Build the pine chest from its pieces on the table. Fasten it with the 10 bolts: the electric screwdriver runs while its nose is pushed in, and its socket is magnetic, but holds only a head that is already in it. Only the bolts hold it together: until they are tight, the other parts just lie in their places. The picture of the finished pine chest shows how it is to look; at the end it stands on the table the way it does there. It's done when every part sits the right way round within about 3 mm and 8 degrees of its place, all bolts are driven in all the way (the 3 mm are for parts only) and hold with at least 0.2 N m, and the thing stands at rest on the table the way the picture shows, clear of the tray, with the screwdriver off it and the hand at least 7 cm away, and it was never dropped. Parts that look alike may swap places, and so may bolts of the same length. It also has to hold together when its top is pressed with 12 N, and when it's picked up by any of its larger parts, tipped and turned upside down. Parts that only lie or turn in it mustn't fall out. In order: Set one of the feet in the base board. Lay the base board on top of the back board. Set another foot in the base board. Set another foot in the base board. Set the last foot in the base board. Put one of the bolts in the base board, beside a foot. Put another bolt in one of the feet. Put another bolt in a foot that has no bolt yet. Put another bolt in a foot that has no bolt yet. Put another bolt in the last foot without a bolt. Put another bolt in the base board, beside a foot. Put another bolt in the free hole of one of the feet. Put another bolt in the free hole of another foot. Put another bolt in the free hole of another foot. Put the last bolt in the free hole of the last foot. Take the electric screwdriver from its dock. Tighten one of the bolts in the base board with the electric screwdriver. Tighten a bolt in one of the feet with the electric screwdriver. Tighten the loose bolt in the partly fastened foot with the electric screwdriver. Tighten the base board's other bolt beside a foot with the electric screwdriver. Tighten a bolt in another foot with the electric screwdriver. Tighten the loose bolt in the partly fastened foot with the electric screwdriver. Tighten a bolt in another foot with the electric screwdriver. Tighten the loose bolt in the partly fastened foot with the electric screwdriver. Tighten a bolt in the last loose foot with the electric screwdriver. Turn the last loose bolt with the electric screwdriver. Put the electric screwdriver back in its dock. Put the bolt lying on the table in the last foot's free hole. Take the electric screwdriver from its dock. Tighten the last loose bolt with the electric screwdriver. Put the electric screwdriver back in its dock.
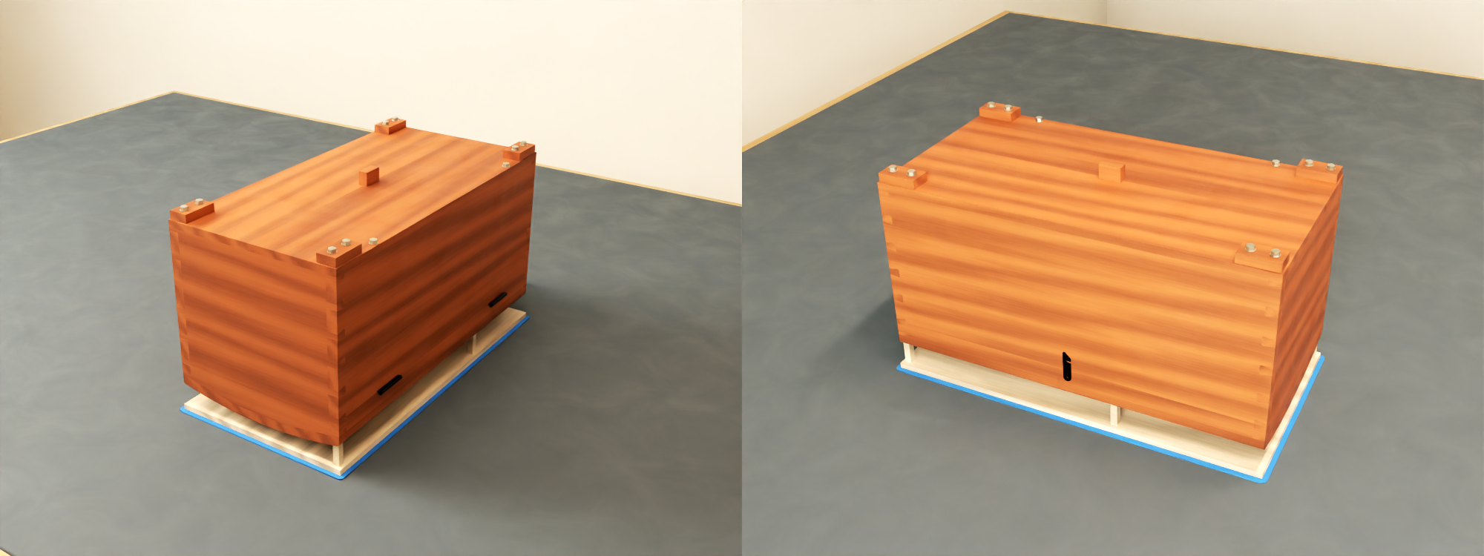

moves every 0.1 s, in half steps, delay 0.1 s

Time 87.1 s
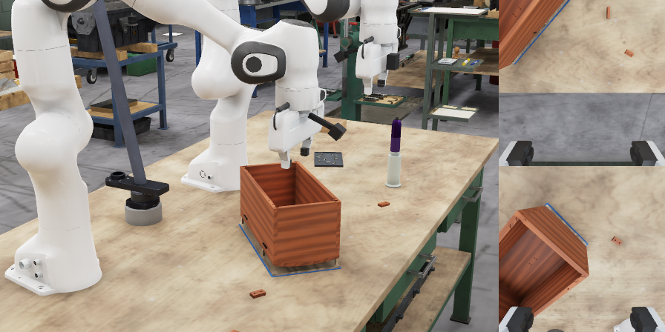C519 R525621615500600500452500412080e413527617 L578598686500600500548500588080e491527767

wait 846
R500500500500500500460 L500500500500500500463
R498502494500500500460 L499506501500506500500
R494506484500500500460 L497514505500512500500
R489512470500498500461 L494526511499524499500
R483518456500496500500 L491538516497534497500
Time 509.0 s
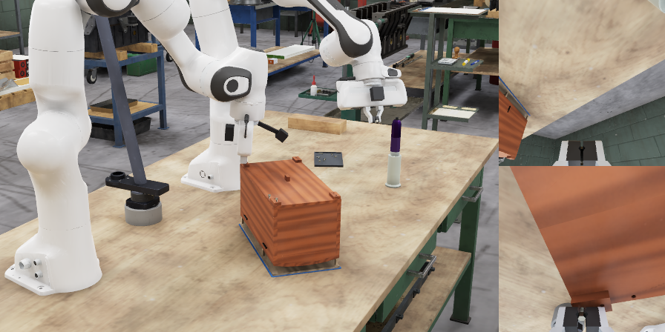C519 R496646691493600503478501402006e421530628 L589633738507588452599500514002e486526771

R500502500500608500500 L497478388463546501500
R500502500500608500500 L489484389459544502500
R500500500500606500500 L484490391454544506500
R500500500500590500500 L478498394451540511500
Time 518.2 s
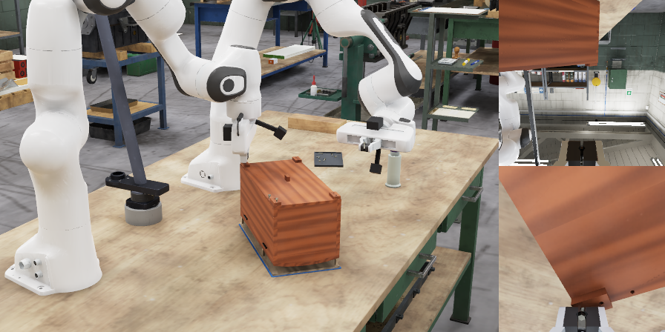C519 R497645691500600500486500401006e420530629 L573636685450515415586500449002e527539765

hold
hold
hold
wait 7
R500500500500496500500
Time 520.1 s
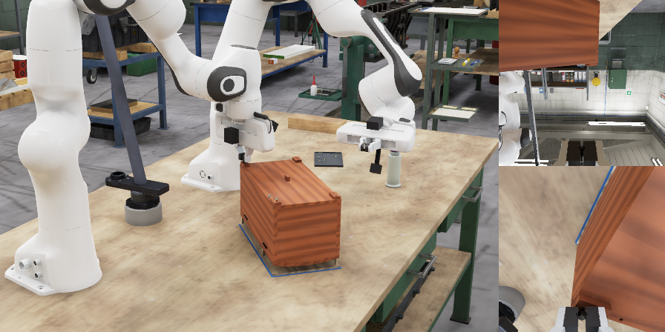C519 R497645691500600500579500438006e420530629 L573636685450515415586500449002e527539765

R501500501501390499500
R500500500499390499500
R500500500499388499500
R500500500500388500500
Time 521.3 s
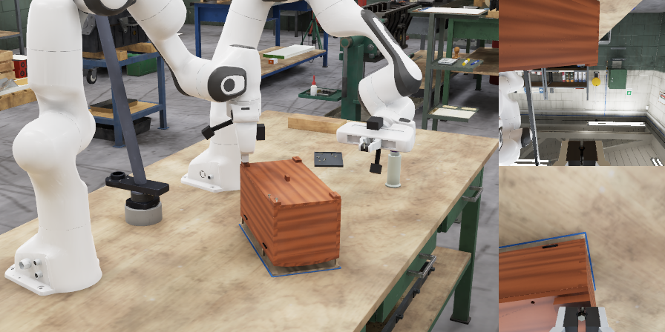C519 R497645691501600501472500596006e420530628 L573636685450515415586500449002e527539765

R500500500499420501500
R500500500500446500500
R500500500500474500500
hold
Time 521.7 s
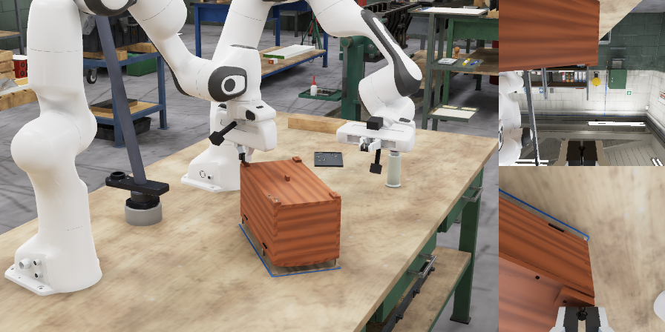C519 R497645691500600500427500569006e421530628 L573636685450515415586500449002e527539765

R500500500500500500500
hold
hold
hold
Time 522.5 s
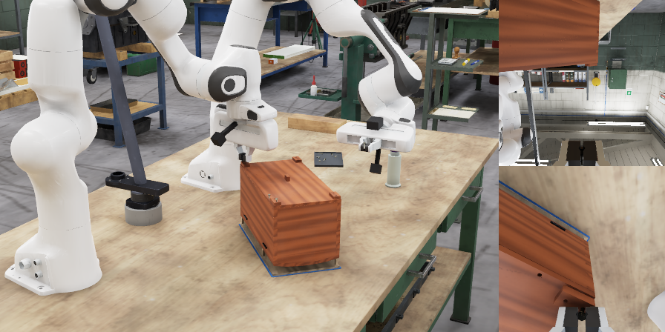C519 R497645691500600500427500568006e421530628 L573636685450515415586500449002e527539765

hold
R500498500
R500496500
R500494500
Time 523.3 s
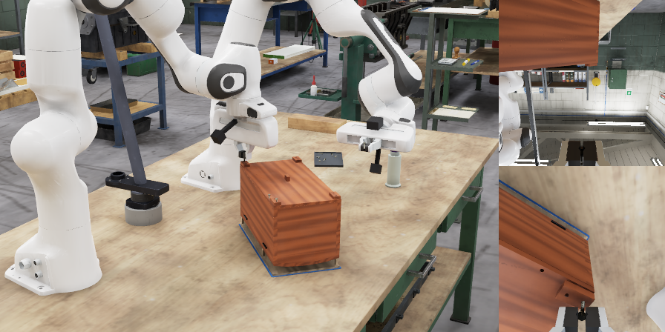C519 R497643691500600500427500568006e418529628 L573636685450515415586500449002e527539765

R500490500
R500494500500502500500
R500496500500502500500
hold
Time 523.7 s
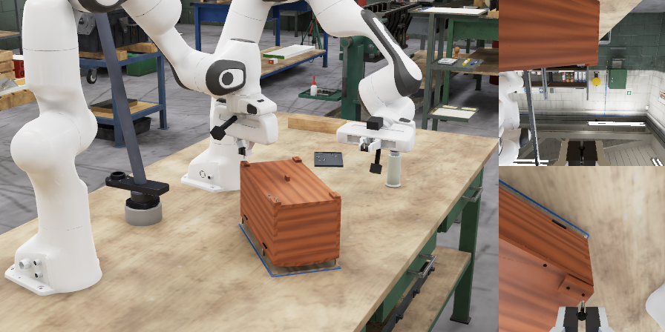C519 R497641691500600500428500569006e417529629 L573636685450515415586500449002e527539765

R500502500
R500504500
R500504500
R500502500
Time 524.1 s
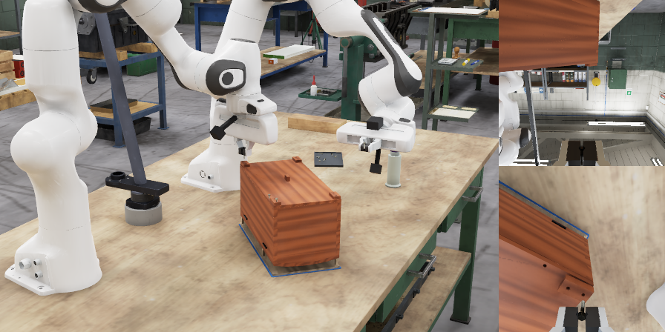C519 R497642691500600500428500569006e417529628 L573636685450515415586500449002e527539765

hold
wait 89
R500502500499496499500
R500502500496488496500
R499502501495480494500
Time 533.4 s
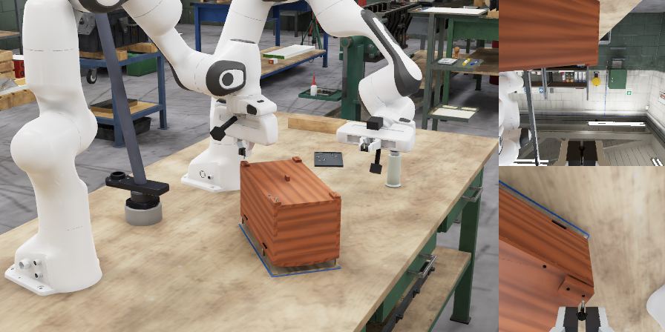C519 R497642691501600500426501568006e417529628 L573636685450515415586500449002e527539765

R500504503493476493500
R500506503493478493500
R500506500498484494500
R500506500499490496500
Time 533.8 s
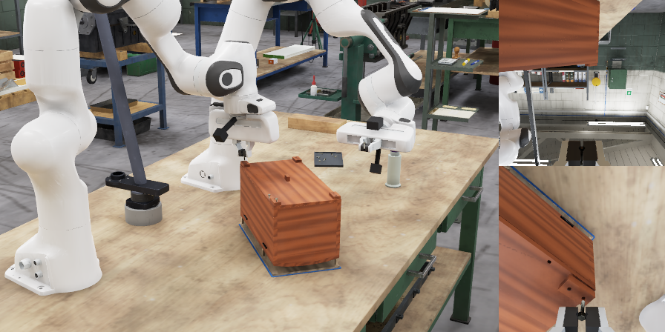C519 R497643692506600496417508555006e417529629 L573636685450515415586500449002e527539765

R500506500
R500506500
hold
hold
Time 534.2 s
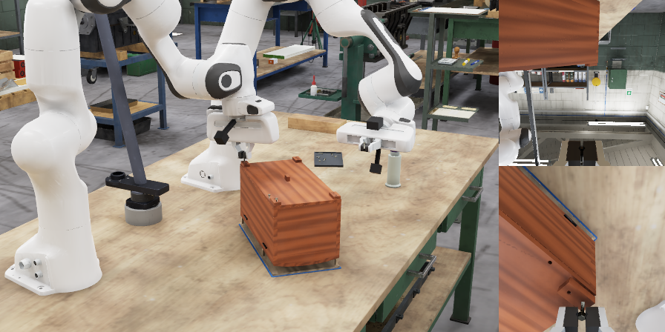C519 R497644692508600495415509552006e418529629 L573636685450515415586500449002e527539765

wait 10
R500502500
R500504497
R500506497
R500506497
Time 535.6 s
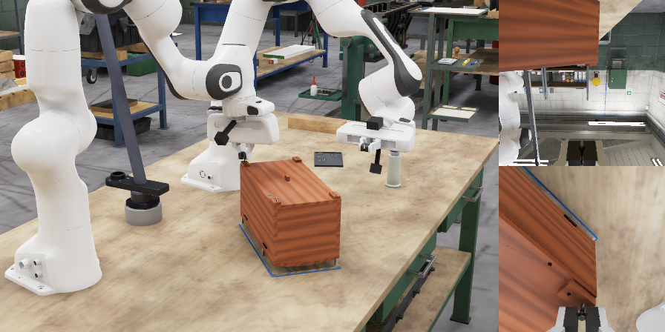C519 R497645691508600496415509552006e419529628 L573636685450515415586500449002e527539765

hold
R500502500
hold
R500502503
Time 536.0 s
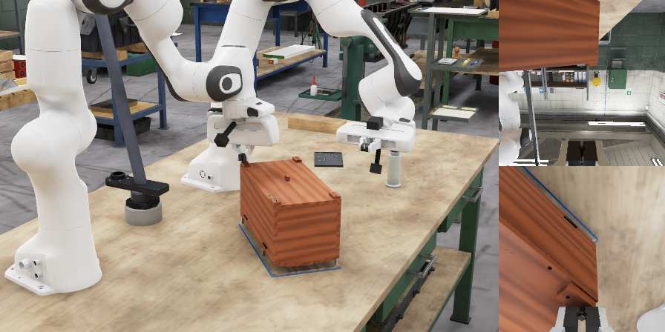C519 R497645691508600496415509552006e419530628 L573636685450515415586500449002e527539765

R499502501
R497502500
R497502497
R499502496
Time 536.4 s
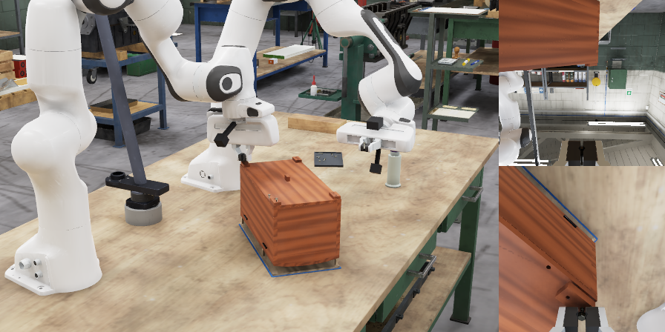C519 R497645691508600496415509552006e419529628 L573636685450515415586500449002e527539765

R502502496
R503500500
hold
R503500503
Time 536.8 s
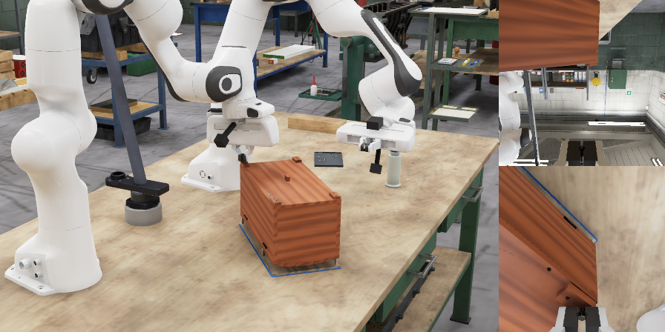C519 R497645691508600495415509552006e419530628 L573636685450515415586500449002e527539765

R500502503
R500502500
hold
hold
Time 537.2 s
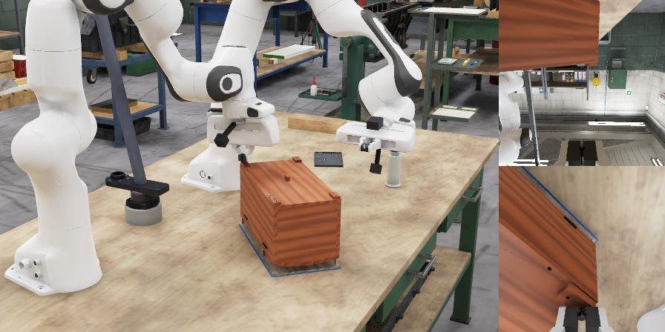C519 R497645691508600495415509552006e419530628 L573636685450515415586500449002e527539765

hold
hold
hold
hold
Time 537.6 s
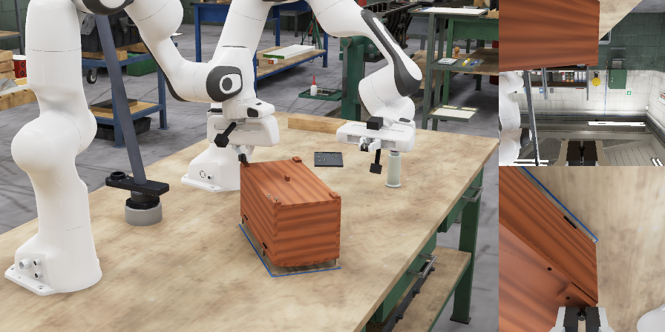C519 R497645691508600495415509552006e419530628 L573636685450515415586500449002e527539765

hold
hold
hold
hold
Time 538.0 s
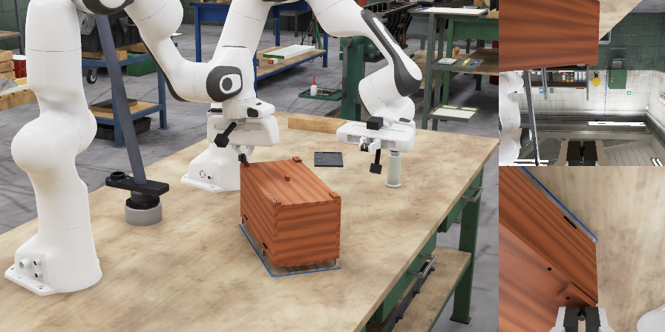C519 R497645691508600495415509552006e419530628 L573636685450515415586500449002e527539765

hold
hold
hold
hold
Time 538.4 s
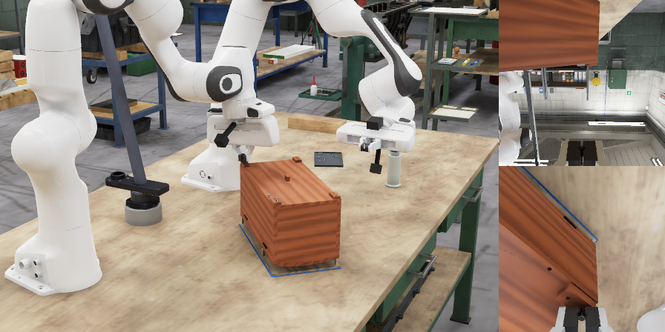C519 R497645691508600495415509552006e419530628 L573636685450515415586500449002e527539765

R500502500500512500500
R500502500500530500500
R500502500500558500500
R500502500500588500500
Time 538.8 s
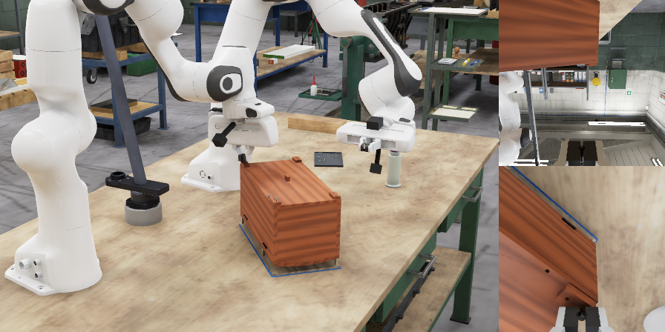C519 R497645691507600494424509565006e420530628 L573636685450515415586500449002e527539765

R500502500500606500500
R500502500500612500500
R501502501500612500500
R501502501501610499500
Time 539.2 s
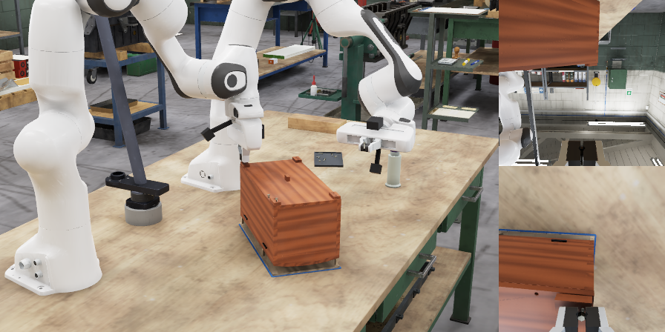C519 R497645691501600491493509599006e423531628 L573636685450515415586500449002e527539765

R500502500501612499500
R500502500501612499500
R500502500500612500500
R500502500500612500500
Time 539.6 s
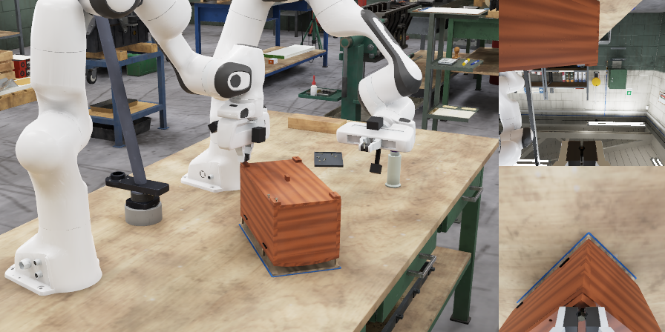C519 R497646691495600494569508572006e423531628 L573636685450515415586500449002e527539765

R501502499500612500500
R501502499500612500500
R501502499500612500500
R501502499500612500500
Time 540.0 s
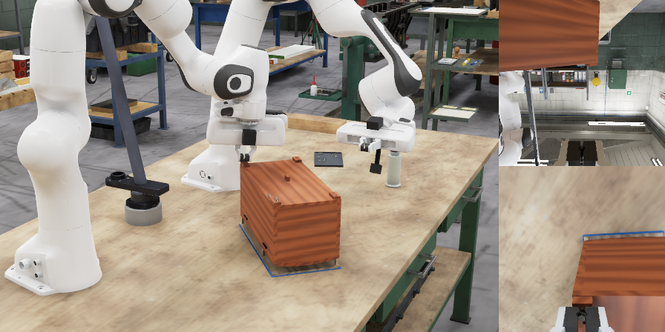C519 R496646691491600500600509496006e422531629 L573636685450515415586500449002e527539765

R500502500500610500500
R501502499500610500500
R500502500500612500500
R500502500500612500500
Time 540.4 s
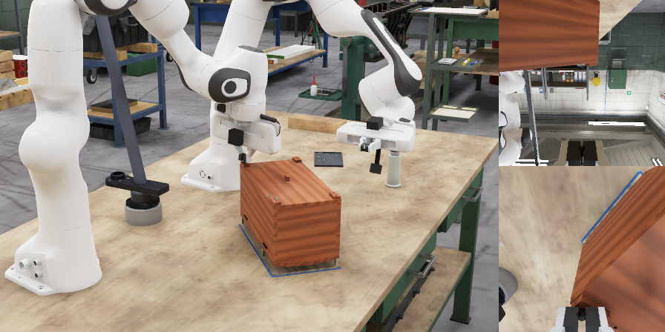C519 R497646691494600507564509424006e420530629 L573636685450515415586500449002e527539765

R500502500500610500500
R501502499500604500500
R500502500500600500500
R500502500500598500500
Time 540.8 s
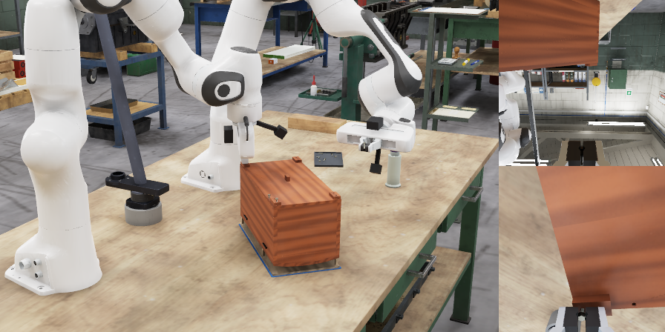C519 R497646691501600509489509401006e417529629 L573636685450515415586500449002e527539765

R500502500500598500500
R500502500500596500500
R500502500500594500500
R500502500500578500500
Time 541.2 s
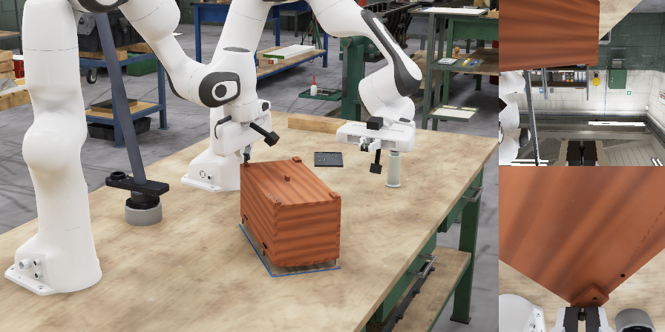C519 R497646691506600506426509434006e416529629 L573636685450515415586500449002e527539765

R500502500500556500500
R500500500500532500500
R500500500500512500514
R500498500500500500506
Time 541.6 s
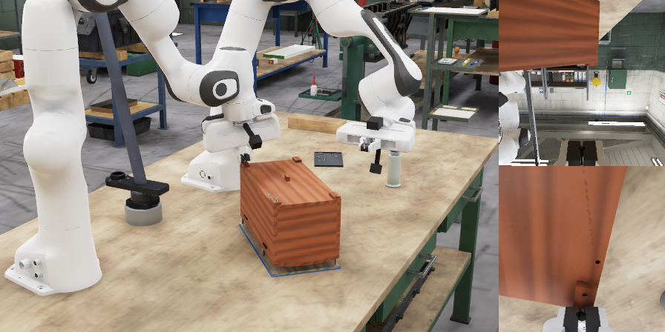C519 R497646691508600503407509465006e416529629 L573636685450515415586500449002e527539765

R500498500500498500500
hold
hold
hold
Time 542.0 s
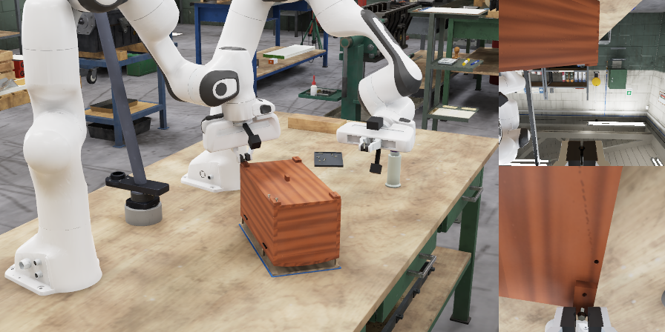C519 R497645691508600503407509464012e416529629 L573636685450515415586500449002e527539765

hold
R500498500499500501500
R499494501498500504500
R499486501498500507500
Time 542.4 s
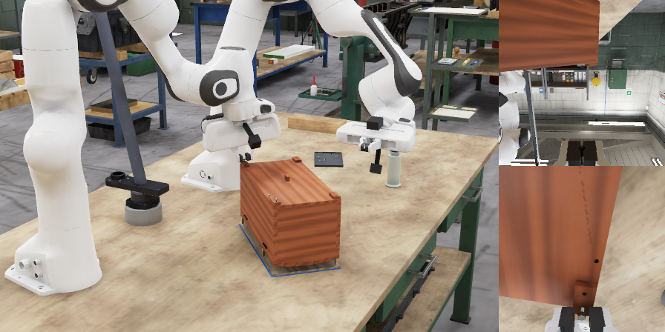C519 R497645691507600503407508464012e416529629 L573636685450515415586500449002e527539765

R500480500497500511500
R500482500495500510500
R500488500497500508500
R500492500
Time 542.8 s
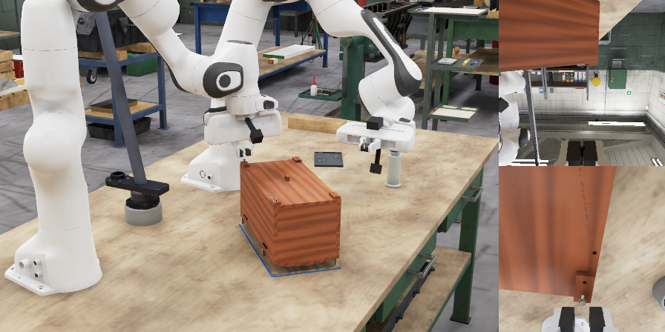C519 R496642691501600500407501464012e416529629 L573636685450515415586500449002e527539765

hold
R500500500
hold
hold
hold
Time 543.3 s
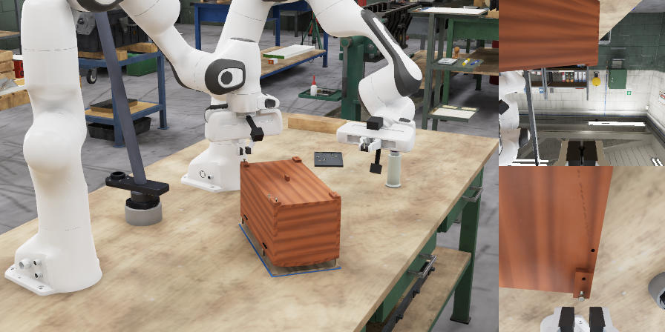C519 R496641691500600500407500464012e416529629 L573636685450515415586500449002e527539765

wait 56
R500498500500496500500
R501494499500488500500
R506488495500476500500
R512484492500464500500
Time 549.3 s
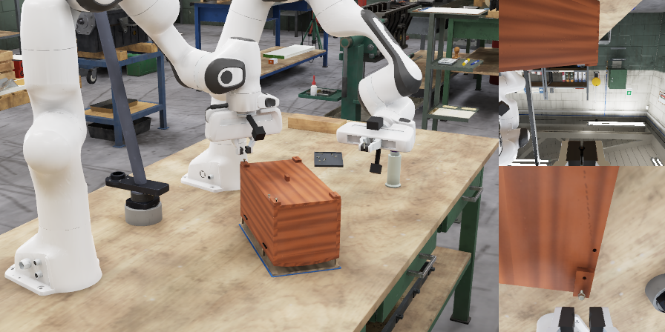C519 R497640691500600500410500455012e415529629 L573636685450515415586500449002e527539765

R519478488500448500500
R528470483500436500500
R544464480500426500500
R556462479500418500500
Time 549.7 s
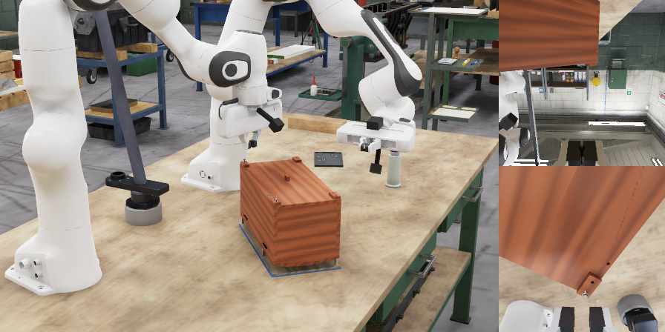C519 R503634687500600500439500420012e415528628 L573636685450515415586500449002e527539765

R571462480500416500500
R582464478500418500500
R595468480500422500500
R600470486500426500500
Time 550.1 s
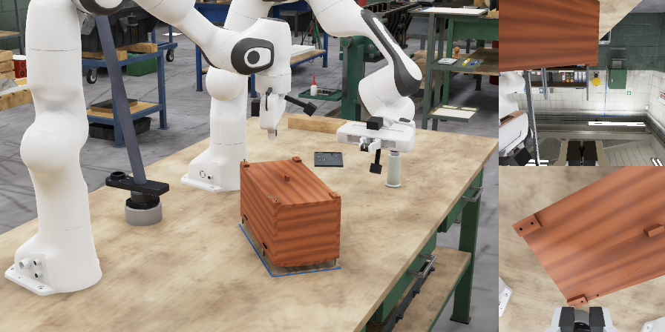C519 R520626683499600500497500400012e424531627 L573636685450515415586500450002e527539765

R605476489499430499500
R608482495500432497500
R609490499501432499500
R610498504500434500500
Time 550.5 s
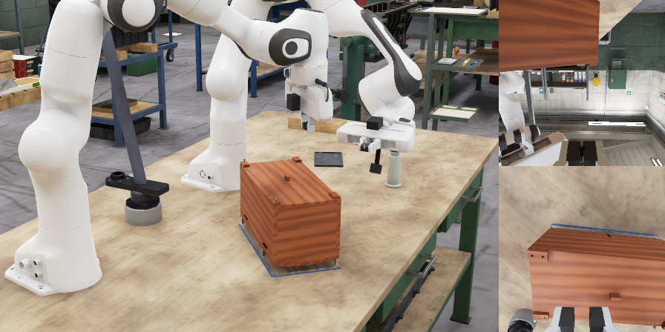C519 R542622681500600500547500412012e441539625 L573636685450515415586500450002e527539765

R607506509499436499500
R603512513500438497500
R587516514501444499500
R571518514500452500500
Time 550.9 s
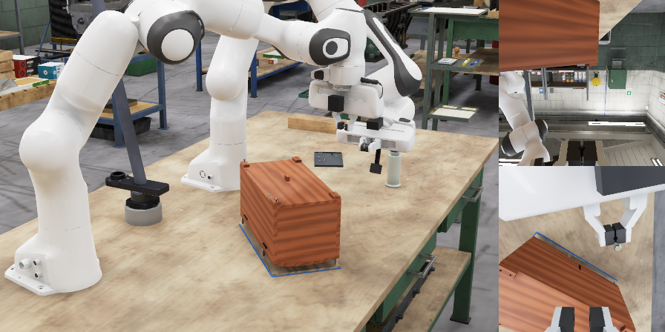C519 R564624683499600500582500442012e459555627 L573636685450515415586500449002e527539765

R553516514500464497500
R538516512500474497500
R522512510500484497500
R509508508
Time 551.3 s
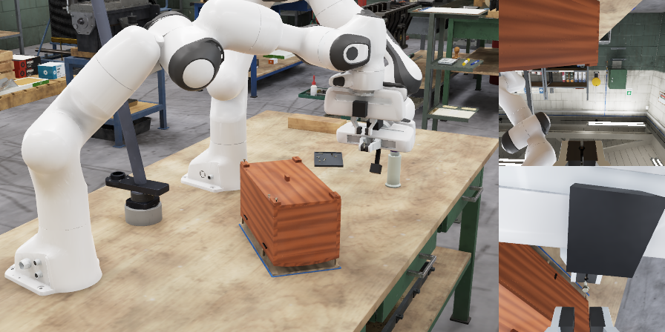C519 R572627685500600500592500461012e466565630 L573636685450515415586500449002e527539765

R503502503
R500502503500500500500
hold
hold
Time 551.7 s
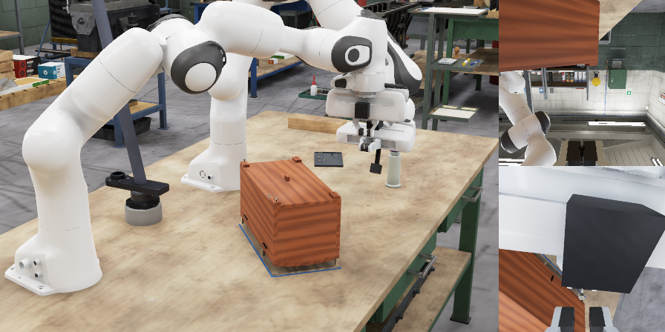C519 R573627685500600500592500462012e466565631 L573636685450515415586500449002e527539765

R500500500
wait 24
R500502500
R499506499
R499512499
R497516497
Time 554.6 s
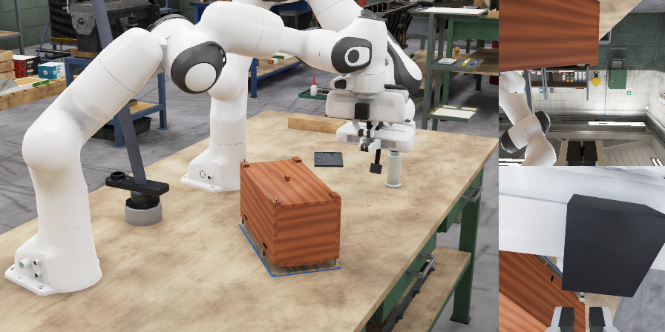C519 R573629685500600500592499462012e466565630 L573636685450515415586500449002e527539765

R497518497
R500516497
R501512499
R501510499
